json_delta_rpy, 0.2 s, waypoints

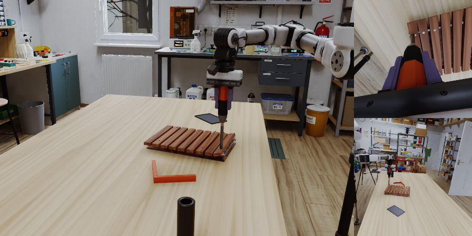R 612 -71 206, -1 0 -100, 97 -23 -1, 31. Base. Camera 604 1042 494, 14 -95 -29, -99 -15 1

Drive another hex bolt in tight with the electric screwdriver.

{"arm": {"position": {"x": 0.2, "y": 0.0, "z": 0.6}, "rotation": {"roll": 0.0, "pitch": -0.2, "yaw": 0.0}, "grip": 0.00}}
